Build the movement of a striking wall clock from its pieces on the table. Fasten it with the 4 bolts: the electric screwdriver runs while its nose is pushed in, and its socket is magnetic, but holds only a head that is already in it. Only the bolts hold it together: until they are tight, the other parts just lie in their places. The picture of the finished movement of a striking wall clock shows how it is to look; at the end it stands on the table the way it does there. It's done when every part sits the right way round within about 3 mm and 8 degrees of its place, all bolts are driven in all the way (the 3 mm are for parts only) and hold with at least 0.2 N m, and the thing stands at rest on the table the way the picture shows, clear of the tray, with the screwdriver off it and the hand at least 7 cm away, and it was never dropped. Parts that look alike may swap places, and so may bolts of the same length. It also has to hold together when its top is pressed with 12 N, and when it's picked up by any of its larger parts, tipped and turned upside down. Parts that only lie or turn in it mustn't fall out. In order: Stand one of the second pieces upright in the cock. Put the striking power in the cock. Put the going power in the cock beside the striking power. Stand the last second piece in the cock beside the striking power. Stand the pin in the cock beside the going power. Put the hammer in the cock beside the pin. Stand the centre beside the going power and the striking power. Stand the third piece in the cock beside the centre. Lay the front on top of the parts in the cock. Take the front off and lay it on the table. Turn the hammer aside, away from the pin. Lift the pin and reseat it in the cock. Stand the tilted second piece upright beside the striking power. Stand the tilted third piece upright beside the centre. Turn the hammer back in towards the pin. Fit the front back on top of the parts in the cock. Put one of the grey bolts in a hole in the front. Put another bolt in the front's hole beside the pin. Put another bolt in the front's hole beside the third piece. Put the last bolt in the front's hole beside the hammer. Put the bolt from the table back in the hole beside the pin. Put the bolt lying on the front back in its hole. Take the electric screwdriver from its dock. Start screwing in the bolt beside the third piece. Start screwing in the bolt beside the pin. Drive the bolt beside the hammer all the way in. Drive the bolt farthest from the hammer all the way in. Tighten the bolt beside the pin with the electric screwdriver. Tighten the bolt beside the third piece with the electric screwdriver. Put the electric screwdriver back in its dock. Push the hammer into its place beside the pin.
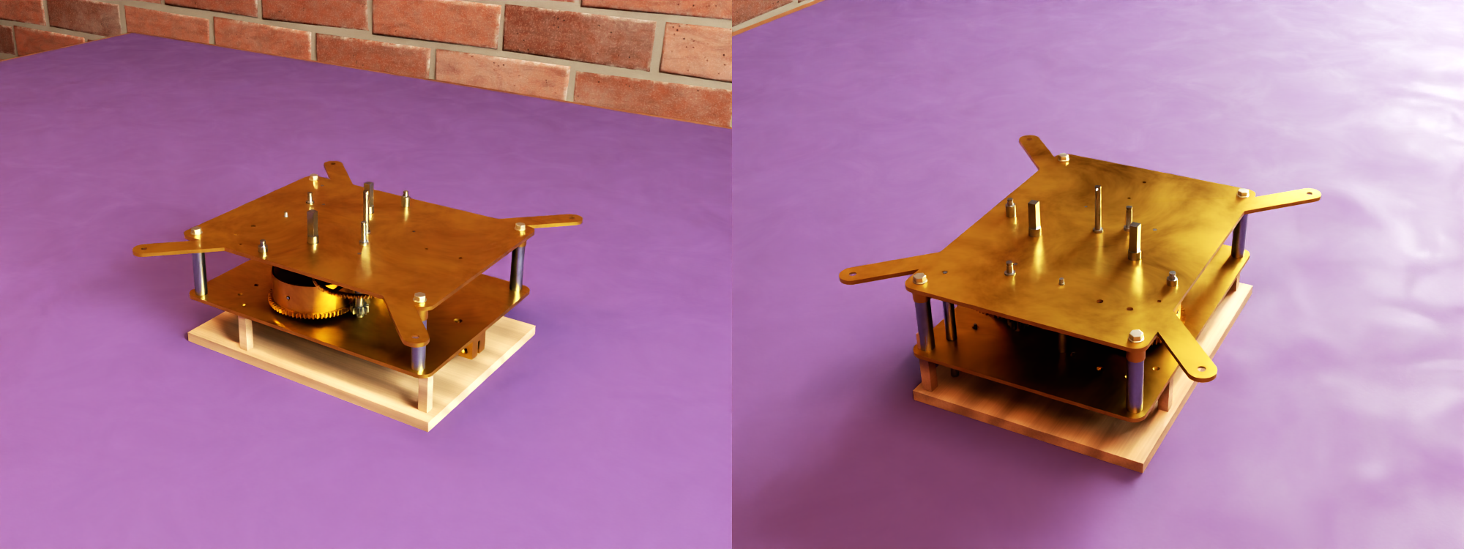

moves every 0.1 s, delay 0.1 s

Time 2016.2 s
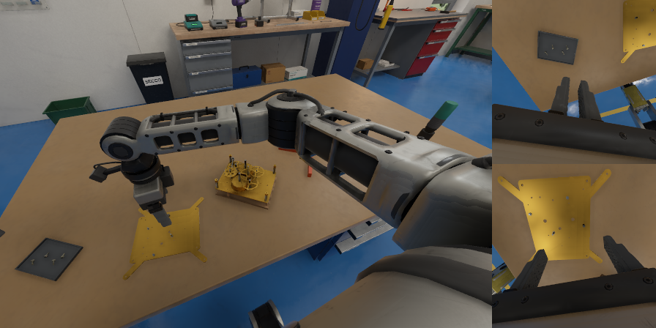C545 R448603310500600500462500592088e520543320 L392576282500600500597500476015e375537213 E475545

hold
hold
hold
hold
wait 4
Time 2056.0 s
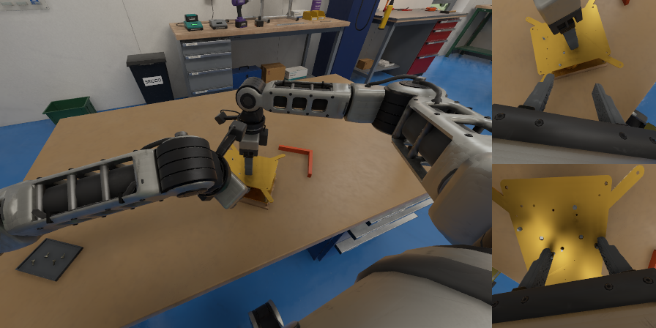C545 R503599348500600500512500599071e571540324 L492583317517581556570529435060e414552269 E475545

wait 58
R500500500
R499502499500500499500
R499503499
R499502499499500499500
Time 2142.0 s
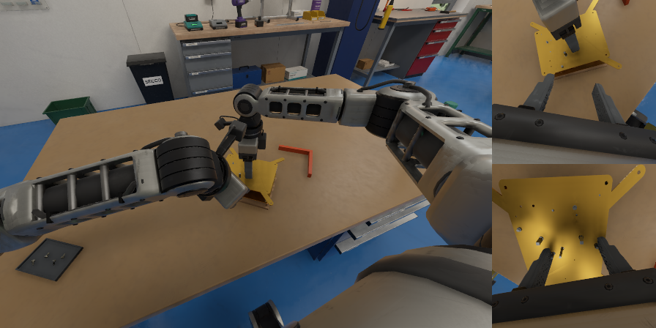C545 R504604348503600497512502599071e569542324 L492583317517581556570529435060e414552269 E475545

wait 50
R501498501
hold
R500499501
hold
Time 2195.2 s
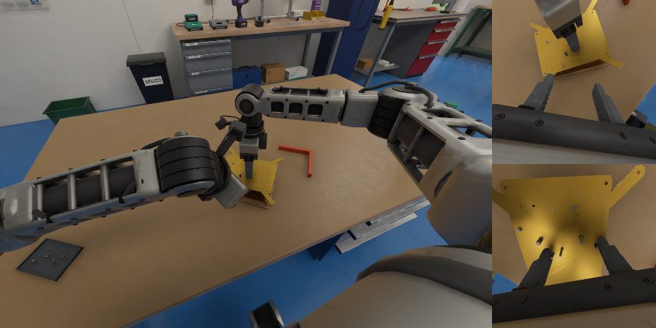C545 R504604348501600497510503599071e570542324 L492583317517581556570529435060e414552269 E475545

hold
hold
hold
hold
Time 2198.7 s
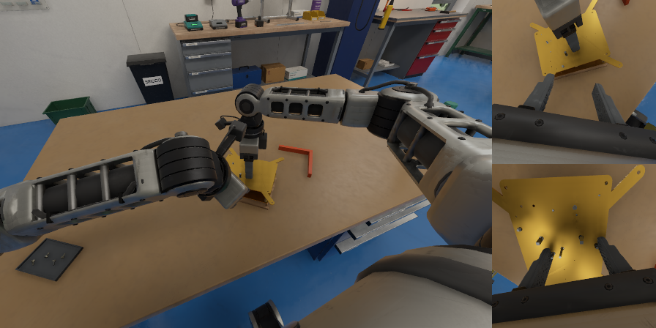C545 R504604348501600497510503600071e570542324 L492583317517581556570529435060e414552269 E475545

R500499500
hold
hold
hold
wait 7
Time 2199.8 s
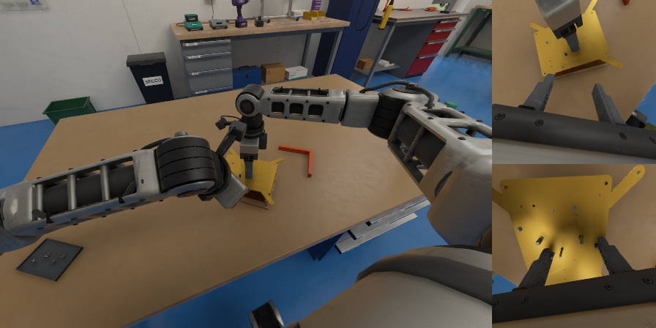C545 R503604348500600497509503600071e570542324 L492583317517581556570529435060e414552269 E475545

hold
hold
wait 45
R500499500500501500500
R500500500
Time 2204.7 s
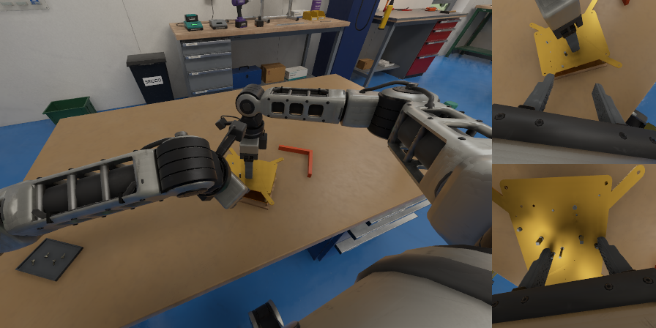C545 R503604348500600497509503600071e570542324 L492583317517581556570529435060e414552269 E475545

hold
R500500500500501500500
hold
R501500500500501500500
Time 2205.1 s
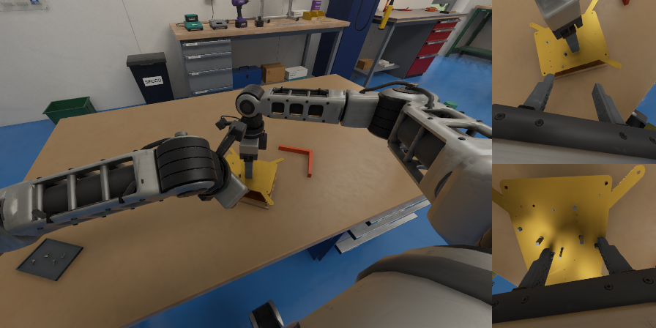C545 R503604348500600498511502599071e570542324 L492583317517581556570529435060e414552269 E475545

R501499500500501500500
R500499500500501500500
hold
hold
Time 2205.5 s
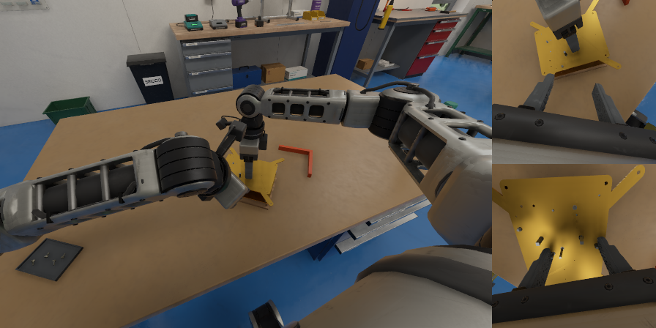C545 R504604348500600498512502599071e570542324 L492583317517581556570529435060e414552269 E475545

hold
hold
hold
hold
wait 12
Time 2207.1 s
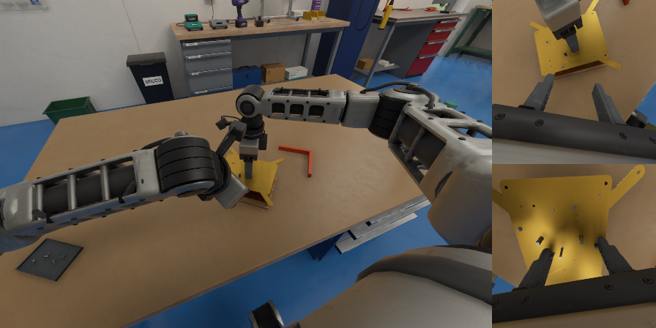C545 R503604348500600498512502599071e570542324 L492583317517581556570529435060e414552269 E475545

hold
hold
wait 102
R500500499500500500500
hold
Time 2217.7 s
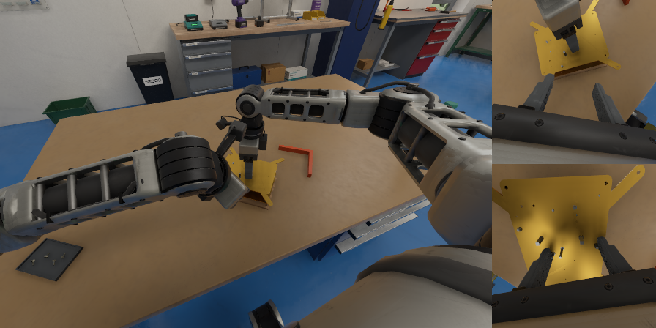C545 R503604348500600498512502599071e570542324 L492583317517581556570529435060e414552269 E475545

R500500498501500500500
hold
R501500499
hold
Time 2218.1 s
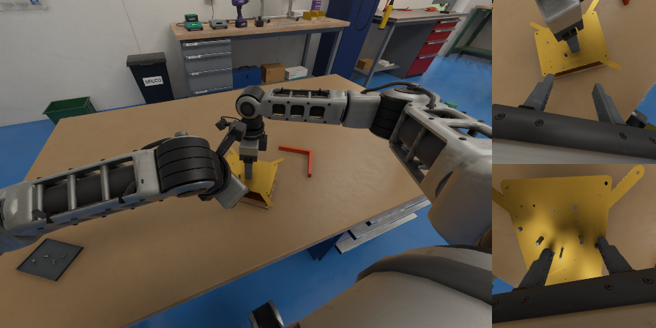C545 R503604348500600500512500599071e571542324 L492583317517581556570529435060e414552269 E475545

hold
hold
hold
hold
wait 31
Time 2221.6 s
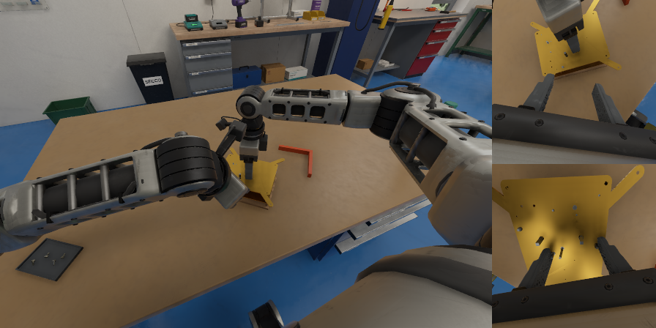C545 R504604348500600500512500599071e571542324 L492583317517581556570529435060e414552269 E475545

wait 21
R500500500500500500515
hold
hold
hold
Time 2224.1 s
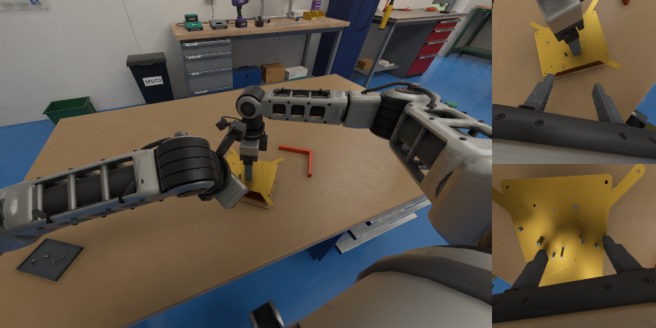C545 R504604348500600500512500599086e571542324 L492583317517581556570529435060e414552269 E475545

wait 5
R500492500e500493501
R500482500
R500476500
R501475499
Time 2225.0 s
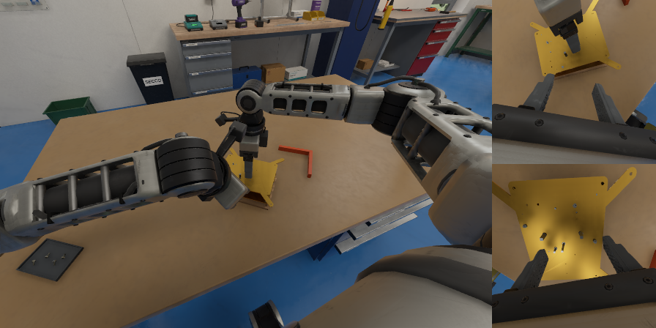C545 R504599348500600500512500599086e571540324 L492583317517581556570529435060e414552269 E475545

R501474500
R500475500
R499483500
hold
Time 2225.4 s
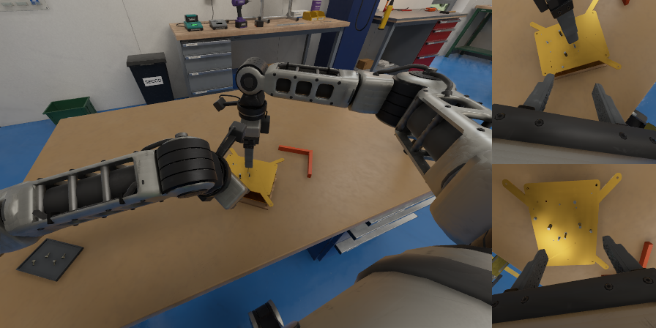C545 R504588348500600500512500599086e572536324 L492583317517581556570529435060e414552269 E475545

R500500500
hold
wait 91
R501500499499499501504
R503499498496497505500
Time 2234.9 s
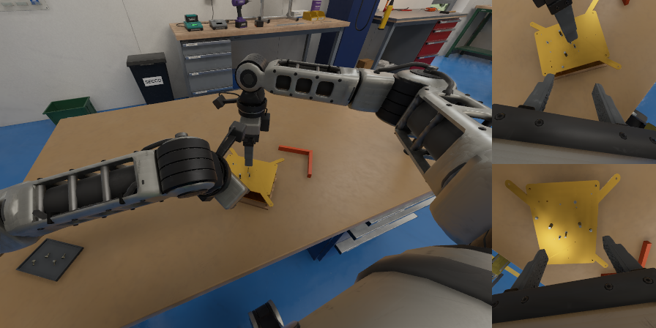C545 R504588348500600500512500599086e572536324 L492583317517581556570529435060e414552269 E475545

R505498497494495510500
R507498496494493512500
R507498495494493512500
R507497496493493512500
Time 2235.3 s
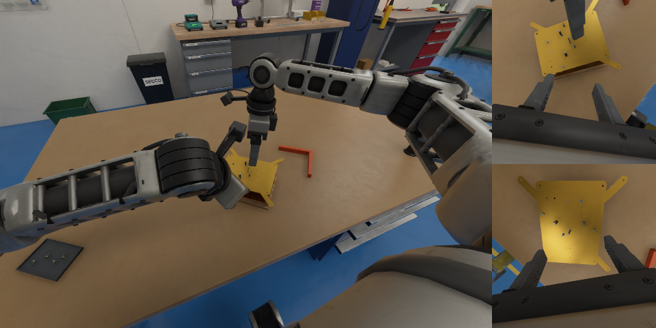C545 R506587347488599492504509600090e578537322 L492583317517581556570529435060e414552269 E475545

R507497496493493513500
R507497495494494513500
R507497495495494513505
R506496495495494513500
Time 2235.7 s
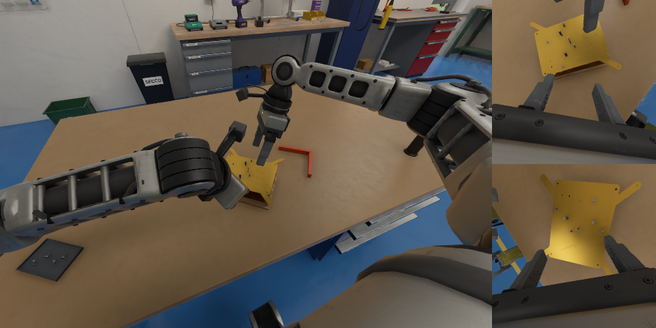C545 R509586345471594480492518598090e586539318 L492583317517581556570529435060e414552269 E475545

R506496496495494513500
R507496496495494513500
R508496496495494514500
R508496496495495514500
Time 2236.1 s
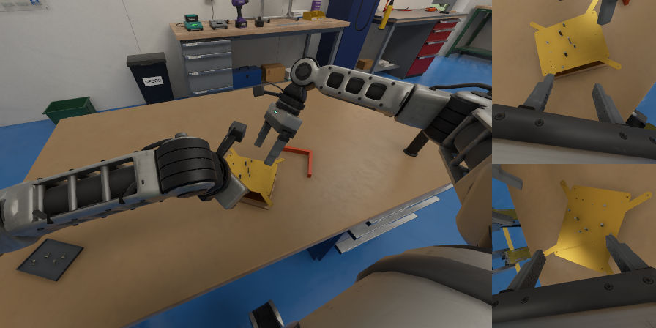C545 R512584343456585470478522595095e592541314 L492583317517581556570529435060e414552269 E475545

R508496495496495514500
R508495495496495514500
R507494496496495514504e509500493
R507495496497496514500
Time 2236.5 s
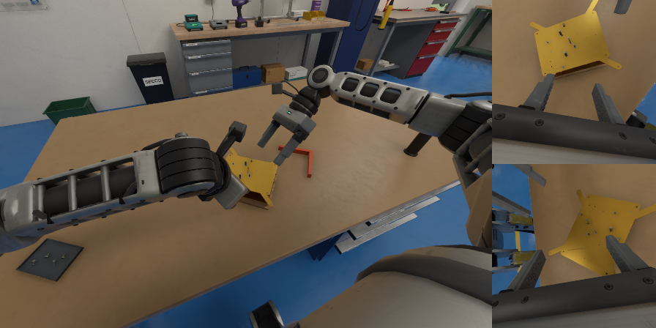C545 R515582341441571461466522592095e597542310 L492583317517581556570529435060e414552269 E475545

R507494496497496514500
R508495496497496515500
R508495496497496515500
R508496496497497515500
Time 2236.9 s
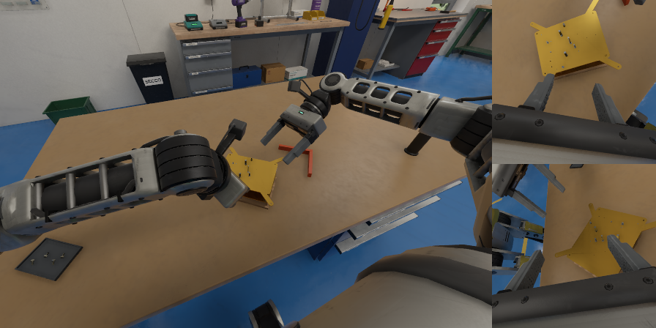C545 R518579339430555454456517588099e600542307 L492582317517581556570529435060e414551269 E475545

R507497496497497515500
R507499496498497515504
R505503496498497513500
R500512495498498508500
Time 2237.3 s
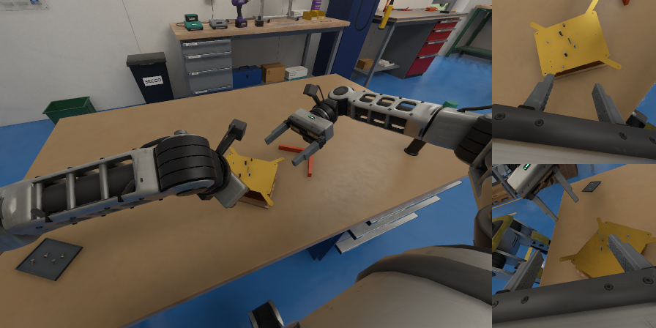C545 R522578337422536449449510585103e601545305 L492582317517581556570529435060e414551269 E475545

R496518495499499504500
R494521495500500502500
R494521495500500501503
R494521496
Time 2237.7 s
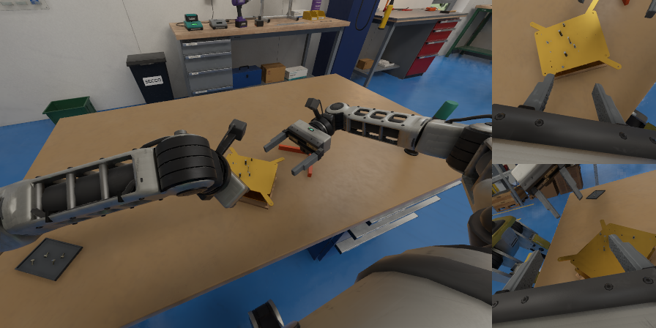C545 R521584335420528447447506584103e600549305 L492582317517581556570529435060e414551269 E475545

R494520496
R494520496e495504502
R495516497
R497508498
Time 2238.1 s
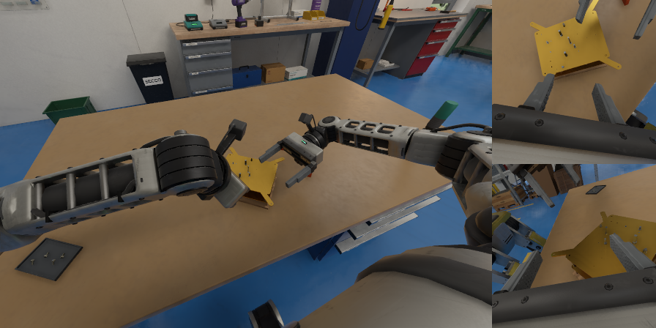C545 R518594333420528447446506584106e598552306 L492582317517581556570529435060e414551269 E475545

hold
hold
hold
hold
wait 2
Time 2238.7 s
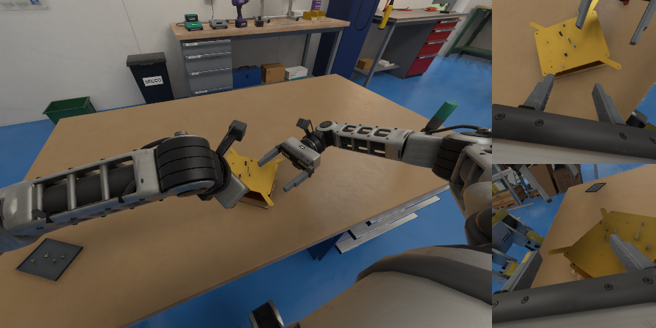C545 R517596333420528447446506584106e597553306 L492583317517581556570529435060e414552269 E475545

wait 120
R501495501
R504483503
R506473504
R507469503
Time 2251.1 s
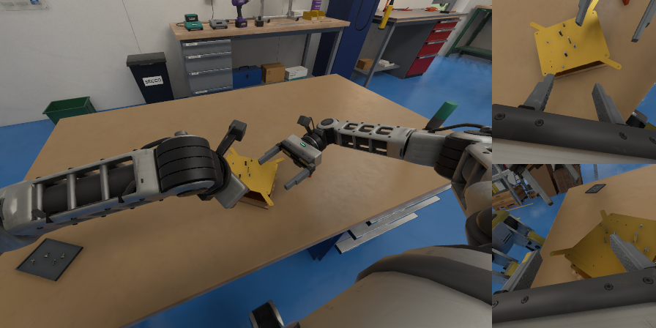C545 R518592333420528447447506584106e598552306 L492583317517581556570529435060e414551269 E475545

R507467503500500500482
R508463503
R509459504500500500465
R511455505
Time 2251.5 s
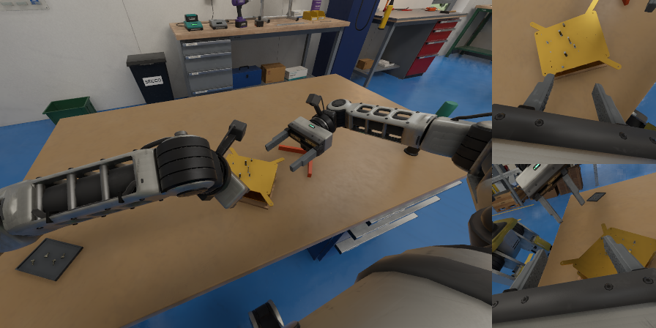C545 R521578335420529447447506584088e602546304 L492583317517581556570529435060e414552269 E475545

R511454506500500500472
R509459507
R506469507e499491503
R503485504
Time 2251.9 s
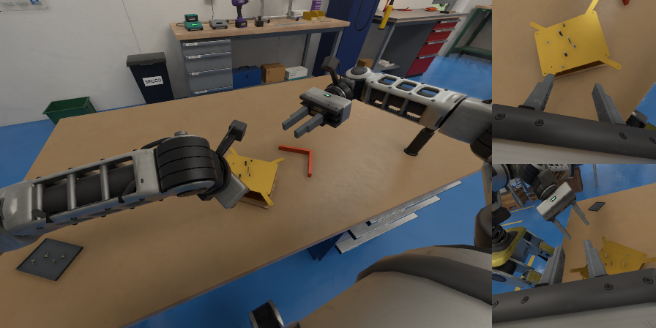C545 R526559337420529448447506585030e604541303 L492583317517581556570529435060e414552269 E475545

hold
hold
R499500500
hold
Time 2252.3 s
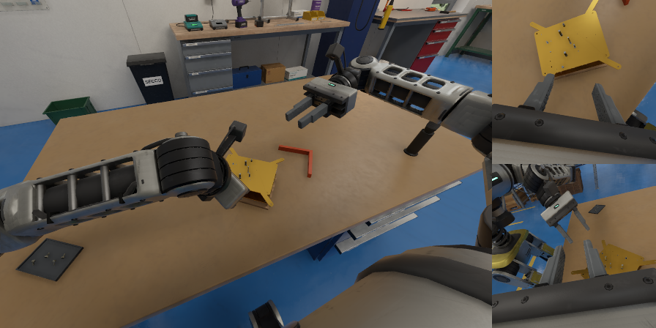C545 R526555338420529447447506584030e604540304 L492583317517581556570529435060e414552269 E475545

hold
R502500500 L501500500 B500500495
R507500499500501500500 L505500501500502500500 B500500482
R516500497500504500500 L513500501500504500500 B500500466
R523500495500506500500 L520500501500505500500 B500500452
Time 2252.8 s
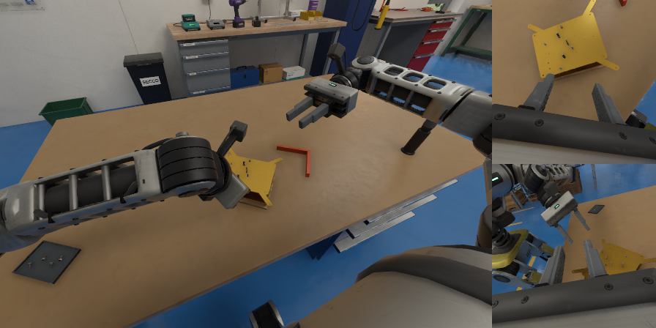C545 R528555338420529448447506585030e605539303 L493583317518581555570529435060e415552269 E475545

R525500494500506500500 L522500501500506500500 B500500441
R522500494500505500500 L519500501500506500500 B500500434
R517500495500504500500 L514500500501504500500 B500500431
R511500496500502500500 L509500500501502500500 B500500432
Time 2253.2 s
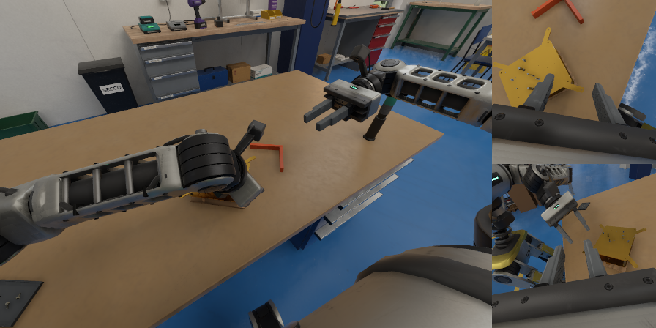C545 R537555336415529455455506589030e612534295 L502583318523581554564529429060e420552272 E475545

L503500500500501500500 B500500437
R496500501 L497499500 B500500445
R489500503500498500500 L491499500500498500500 B500500457
R482500505500495500500 L485500499500496500500 B500500472
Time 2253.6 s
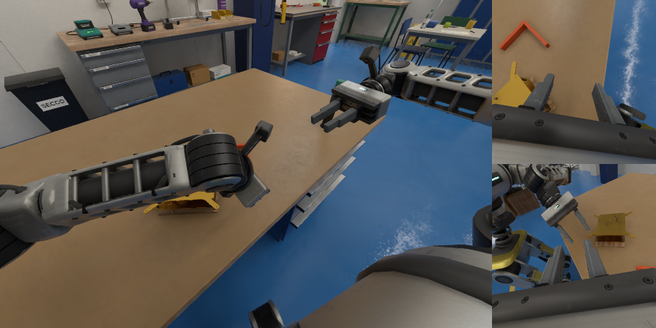C545 R539555335415529457457506590030e613533293 L503583318523581554563530428060e421552272 E475545

R476500507499494500500 L480501499500494500500 B500500488
R474500506500494500500 L478500499500493500500
R478500504500495500500 L481500499500495500500
R486500503500497500500 L489500499500497500500
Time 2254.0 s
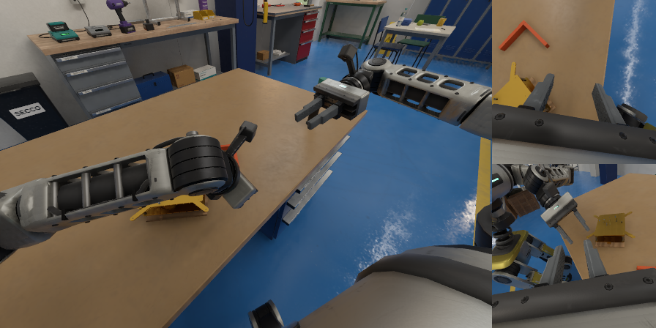C545 R530555337418528450450506586030e607538300 L496583317519581555568530433060e416552270 E475545

R494500502500498500500 L495500499500498500500
hold
hold
R500500500
